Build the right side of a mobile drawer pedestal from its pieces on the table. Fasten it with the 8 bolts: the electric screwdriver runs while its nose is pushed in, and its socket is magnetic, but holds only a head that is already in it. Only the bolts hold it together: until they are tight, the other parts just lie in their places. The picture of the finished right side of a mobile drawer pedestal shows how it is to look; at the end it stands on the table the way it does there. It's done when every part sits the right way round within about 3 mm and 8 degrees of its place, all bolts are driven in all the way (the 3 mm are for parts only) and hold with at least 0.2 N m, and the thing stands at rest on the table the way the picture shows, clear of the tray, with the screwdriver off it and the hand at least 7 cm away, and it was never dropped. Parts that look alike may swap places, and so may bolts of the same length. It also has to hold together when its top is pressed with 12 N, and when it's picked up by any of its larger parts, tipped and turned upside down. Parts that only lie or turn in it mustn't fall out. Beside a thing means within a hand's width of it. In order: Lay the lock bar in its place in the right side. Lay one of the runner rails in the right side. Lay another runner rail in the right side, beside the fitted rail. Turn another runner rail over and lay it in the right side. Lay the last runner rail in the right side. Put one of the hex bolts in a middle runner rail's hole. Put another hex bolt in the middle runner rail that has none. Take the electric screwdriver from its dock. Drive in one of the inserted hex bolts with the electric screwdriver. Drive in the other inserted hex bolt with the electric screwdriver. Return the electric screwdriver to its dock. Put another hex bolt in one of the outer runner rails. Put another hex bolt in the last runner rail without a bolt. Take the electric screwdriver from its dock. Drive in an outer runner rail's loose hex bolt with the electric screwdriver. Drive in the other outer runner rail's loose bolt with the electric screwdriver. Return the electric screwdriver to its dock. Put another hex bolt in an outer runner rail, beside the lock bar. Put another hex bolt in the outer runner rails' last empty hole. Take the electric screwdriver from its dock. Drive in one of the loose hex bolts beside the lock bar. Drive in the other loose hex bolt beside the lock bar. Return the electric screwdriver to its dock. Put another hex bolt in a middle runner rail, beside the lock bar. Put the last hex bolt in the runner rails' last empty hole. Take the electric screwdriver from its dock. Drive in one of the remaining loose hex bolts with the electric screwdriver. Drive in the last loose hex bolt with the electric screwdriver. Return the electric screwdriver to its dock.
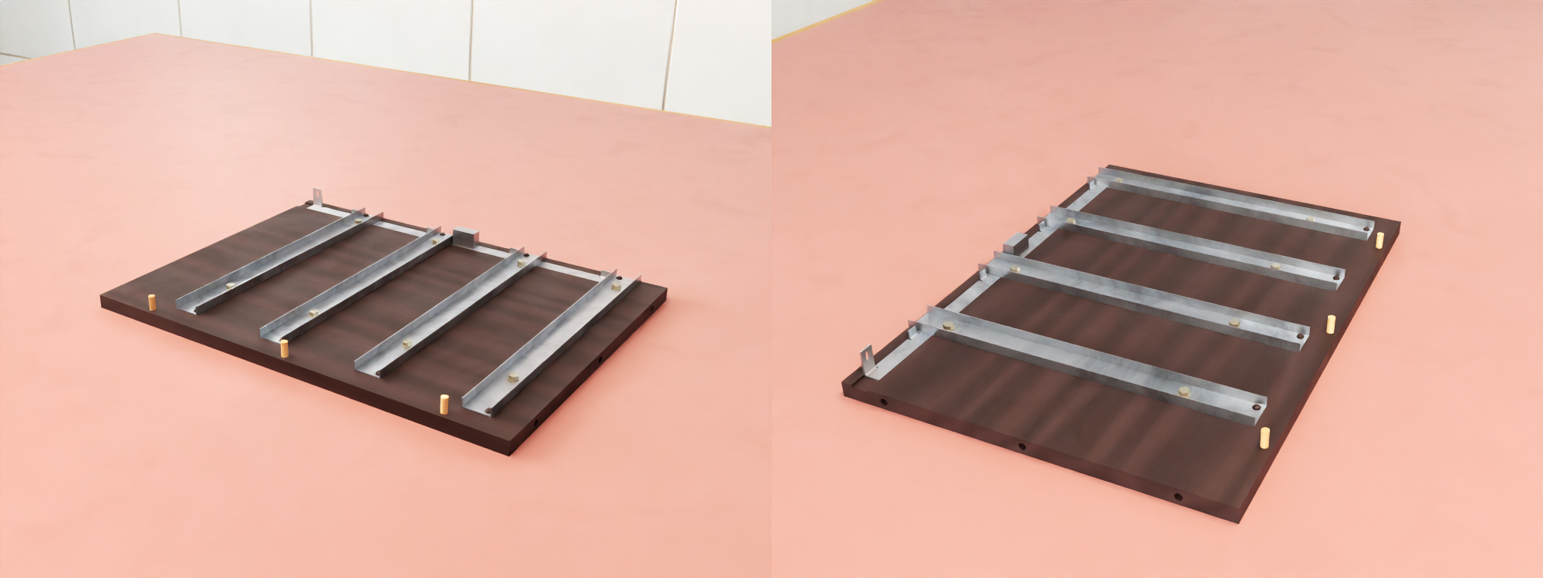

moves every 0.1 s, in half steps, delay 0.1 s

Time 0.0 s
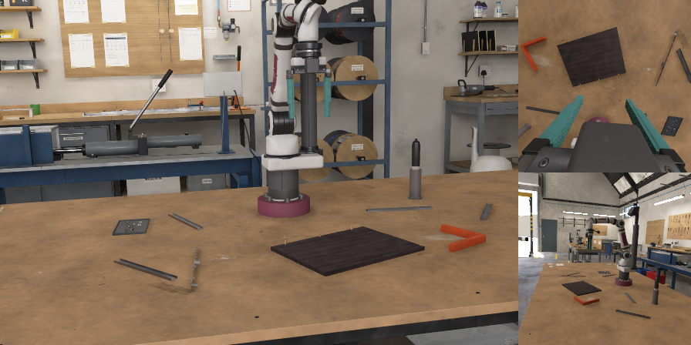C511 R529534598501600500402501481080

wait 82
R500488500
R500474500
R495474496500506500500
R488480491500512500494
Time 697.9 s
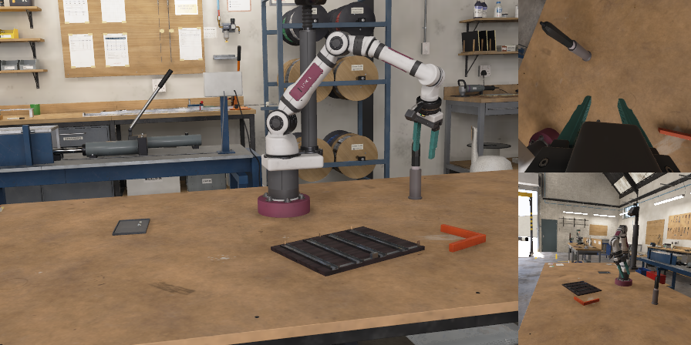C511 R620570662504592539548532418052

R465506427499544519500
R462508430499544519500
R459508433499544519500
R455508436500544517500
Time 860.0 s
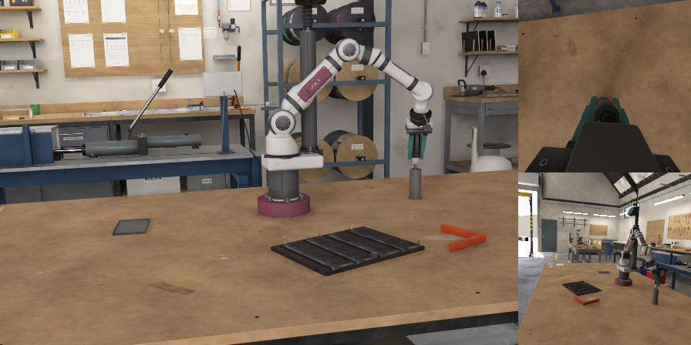C511 R630583724502591542600501492027

R500520500
R500510500
R500504500
R500502500
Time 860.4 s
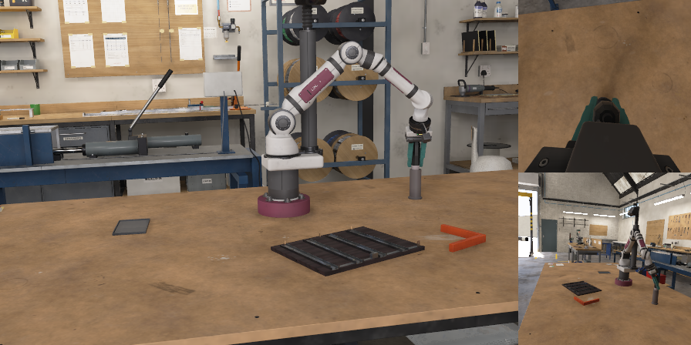C511 R630588724503591542600501492027

hold
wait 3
R500500500500500500527
hold
hold
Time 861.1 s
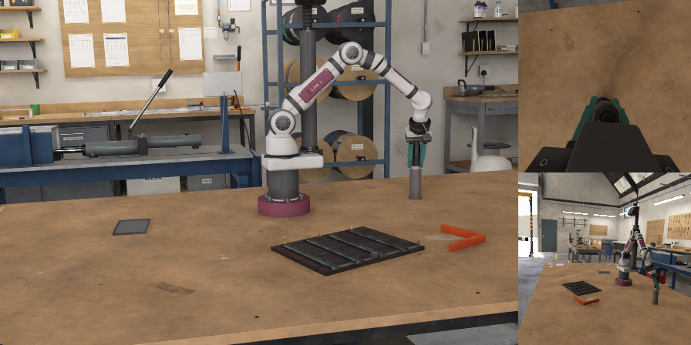C511 R630588724503591542600501492027

hold
hold
hold
R499496497
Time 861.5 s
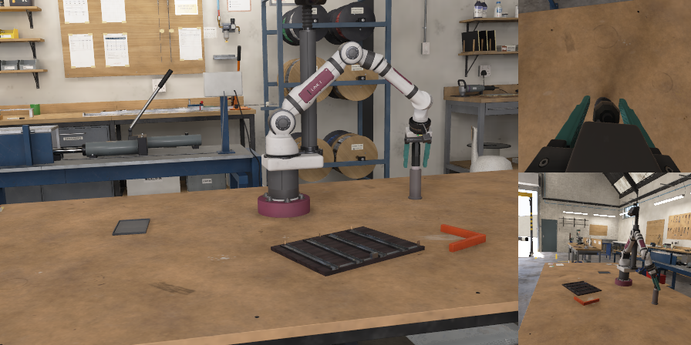C511 R630588724503591542600501492054

R498490493
R498480482
R498466471
R498456465
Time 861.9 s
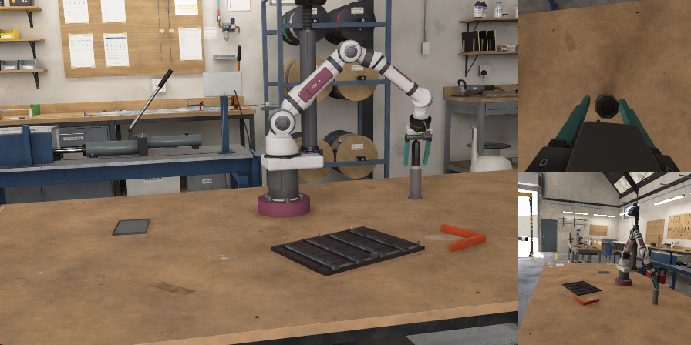C511 R630584720503591542600500492054

R497454463
R495458466
R498472476
R499484487
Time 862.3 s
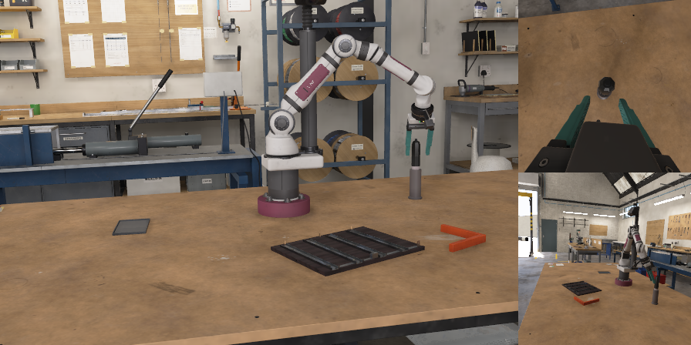C511 R629575713503591542600500492054

hold
hold
hold
hold
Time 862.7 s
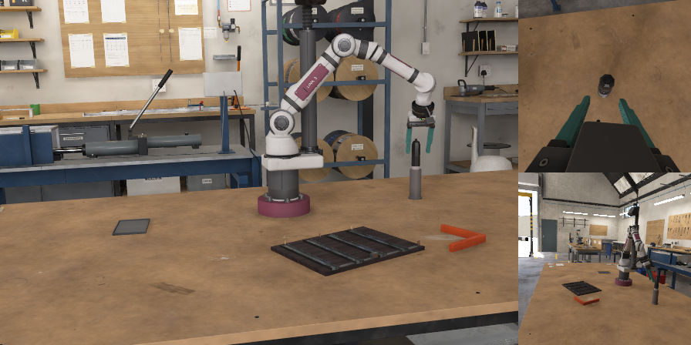C511 R629574713503591542600501492054

hold
hold
hold
hold
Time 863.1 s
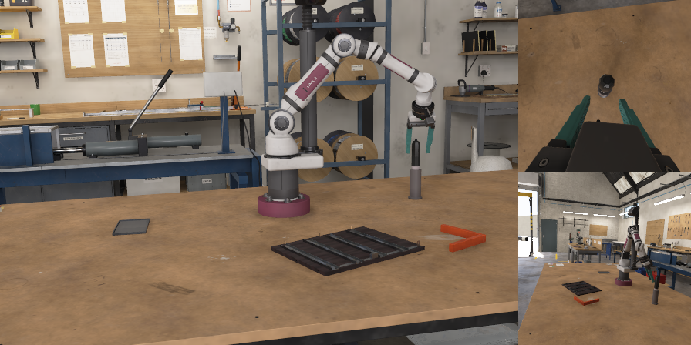C511 R629574713503591542600501492054

hold
hold
hold
hold
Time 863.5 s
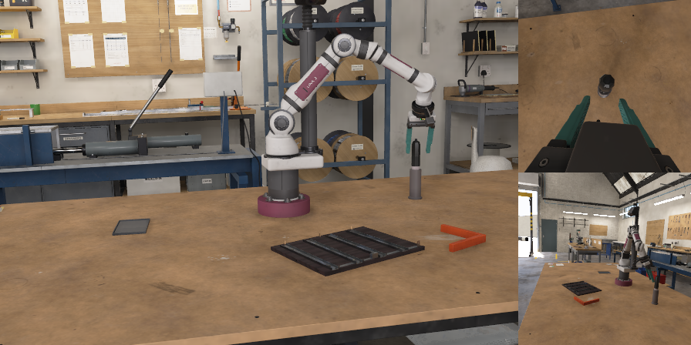C511 R629574713503591542600501492054

done
